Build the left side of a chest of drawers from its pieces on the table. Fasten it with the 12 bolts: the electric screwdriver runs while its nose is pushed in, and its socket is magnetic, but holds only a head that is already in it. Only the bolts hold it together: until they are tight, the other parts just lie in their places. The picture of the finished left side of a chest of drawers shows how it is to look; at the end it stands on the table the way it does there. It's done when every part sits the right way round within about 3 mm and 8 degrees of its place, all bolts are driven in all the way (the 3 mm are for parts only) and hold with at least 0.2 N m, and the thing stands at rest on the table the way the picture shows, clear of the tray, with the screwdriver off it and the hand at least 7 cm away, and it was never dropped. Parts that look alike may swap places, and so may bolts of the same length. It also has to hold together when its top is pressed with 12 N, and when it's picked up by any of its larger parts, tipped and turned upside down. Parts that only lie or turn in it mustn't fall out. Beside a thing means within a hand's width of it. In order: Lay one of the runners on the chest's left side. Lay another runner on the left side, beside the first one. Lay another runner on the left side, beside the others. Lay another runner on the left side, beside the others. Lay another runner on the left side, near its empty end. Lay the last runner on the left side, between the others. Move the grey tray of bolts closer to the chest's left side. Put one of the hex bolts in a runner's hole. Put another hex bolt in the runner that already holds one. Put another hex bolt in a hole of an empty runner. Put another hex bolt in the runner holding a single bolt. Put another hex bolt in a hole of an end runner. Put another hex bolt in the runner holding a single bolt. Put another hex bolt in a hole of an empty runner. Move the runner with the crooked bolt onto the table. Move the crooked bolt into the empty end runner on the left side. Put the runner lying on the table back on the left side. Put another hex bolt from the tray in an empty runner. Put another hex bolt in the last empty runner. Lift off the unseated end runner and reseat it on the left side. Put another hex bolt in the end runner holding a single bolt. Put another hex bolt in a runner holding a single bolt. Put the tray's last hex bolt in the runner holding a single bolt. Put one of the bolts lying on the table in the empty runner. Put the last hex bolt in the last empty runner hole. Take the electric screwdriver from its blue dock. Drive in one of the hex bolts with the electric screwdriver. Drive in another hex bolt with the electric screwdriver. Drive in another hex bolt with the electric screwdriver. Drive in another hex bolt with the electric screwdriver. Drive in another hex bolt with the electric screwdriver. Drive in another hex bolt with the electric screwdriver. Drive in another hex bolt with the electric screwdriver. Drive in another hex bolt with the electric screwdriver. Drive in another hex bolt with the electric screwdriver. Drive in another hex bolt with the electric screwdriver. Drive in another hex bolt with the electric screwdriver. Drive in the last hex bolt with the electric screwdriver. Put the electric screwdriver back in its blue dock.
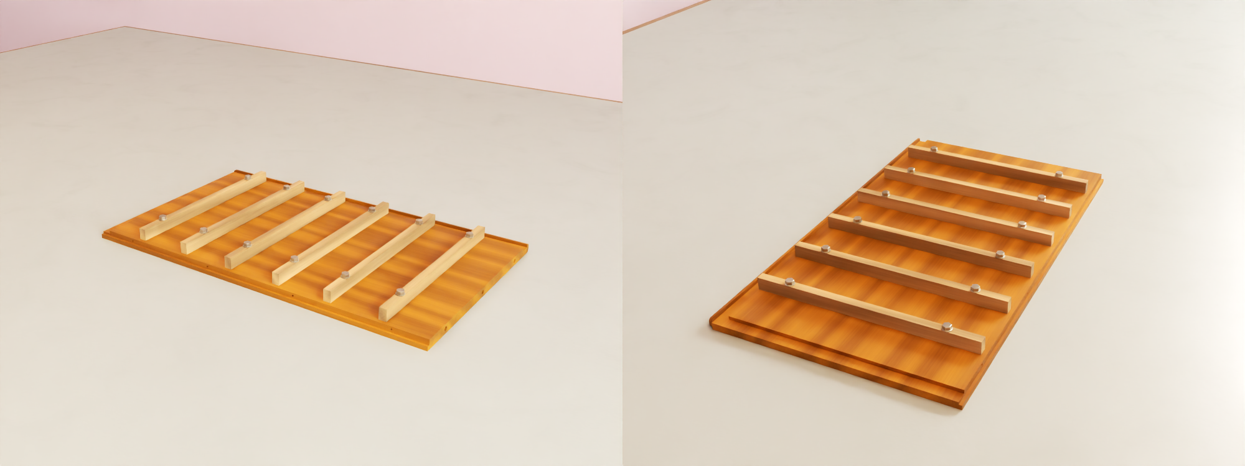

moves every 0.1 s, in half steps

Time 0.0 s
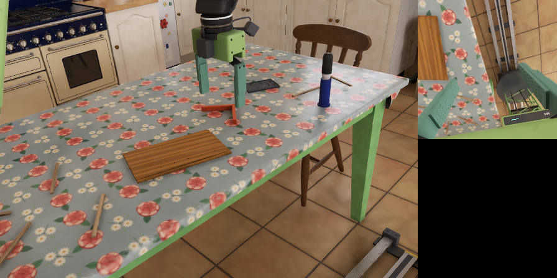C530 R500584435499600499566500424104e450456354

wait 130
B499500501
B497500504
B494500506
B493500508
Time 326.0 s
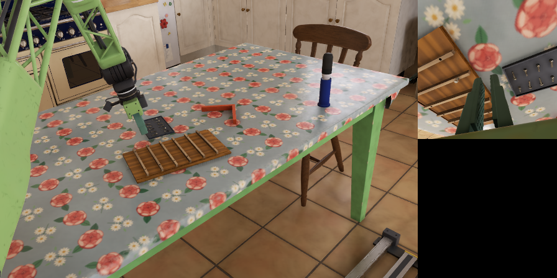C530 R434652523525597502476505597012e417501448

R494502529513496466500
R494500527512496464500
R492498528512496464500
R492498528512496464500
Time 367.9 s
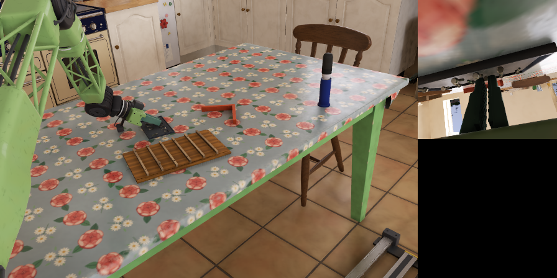C530 R444659558576556533460500592006e402531465

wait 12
R500496500
R500490500
R500478500
R500468500
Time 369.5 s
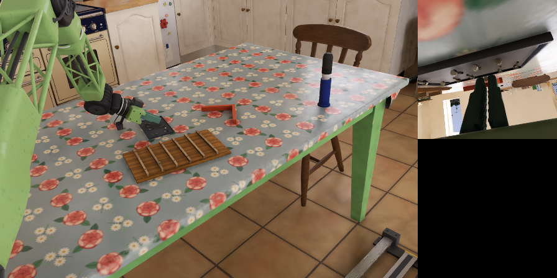C530 R444656558576556533460500592006e402529465

R501462494499500506500
R502462486496500513500
R504472475491500520500
R505486469486500527500
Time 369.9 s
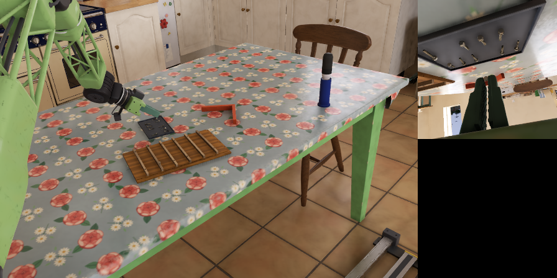C530 R444649554569565530460500592006e405520460

R506498463485502533500
R504500461484502537500
R504500459484502537500
R506498459484502537500
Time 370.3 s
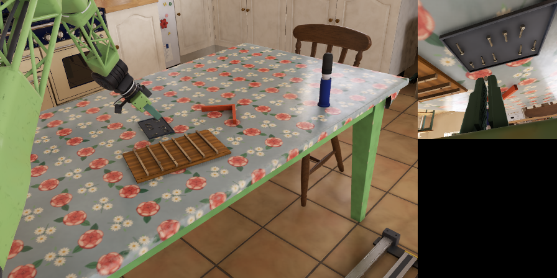C530 R445649545551584521461501592006e413511455

R506500459484500537500
R506502459484500537500
R505502457484502537500
R505500457484502537500
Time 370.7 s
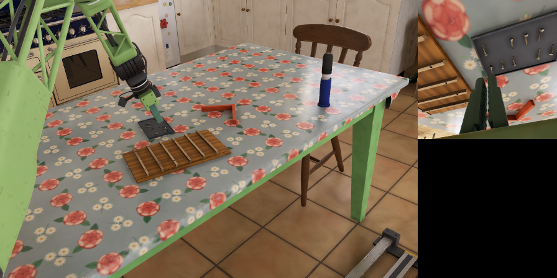C530 R446649536527596510461501592006e423505451

R505498457484502537500
R506500459482500539500
R504500459482500539500
R501498457484502537500
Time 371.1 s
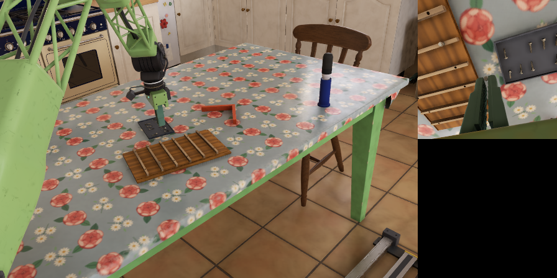C530 R447649527501600499462502592006e434503448

R499498456484502537500
R499498458482500539500
R500500460482500539500
R500502460483502535500
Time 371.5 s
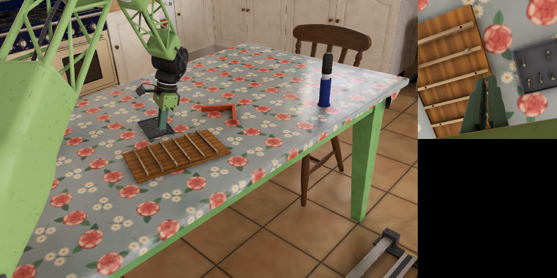C530 R447648520477597488462502592006e445505447

R500504464487502530500
R500510472488500526500
R501518482491500518500
R500524490495500509500
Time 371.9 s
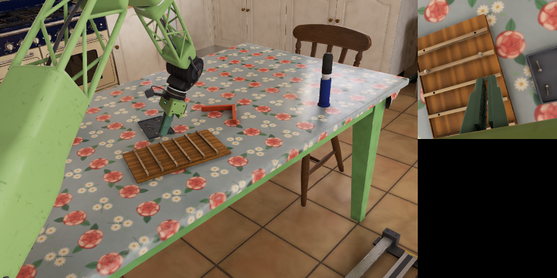C530 R447651513460589480462503592006e452509449

R499520496499500504500
R502514500
R502510500
R500506500
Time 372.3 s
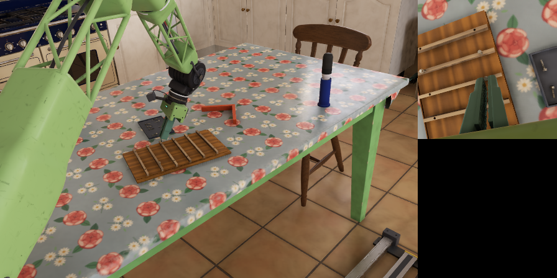C530 R448654513459589480462503592006e454512450

R500504500
hold
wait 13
R498500498
hold
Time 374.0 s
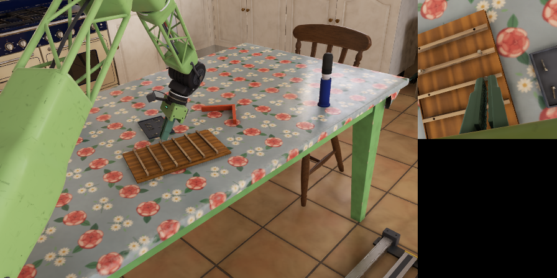C530 R448654513459589480462503592006e453512450

R500500498
hold
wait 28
R502500500
hold
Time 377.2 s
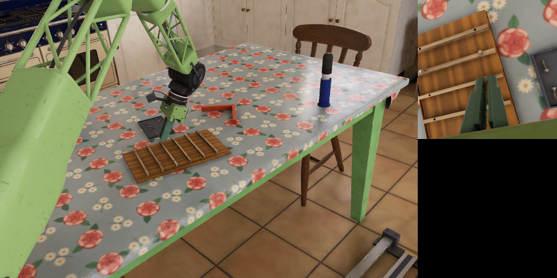C530 R448654513459589480462503592006e454512450

hold
hold
hold
hold
hold
hold
hold
hold
hold
hold
hold
hold
R500500502
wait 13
R500502500
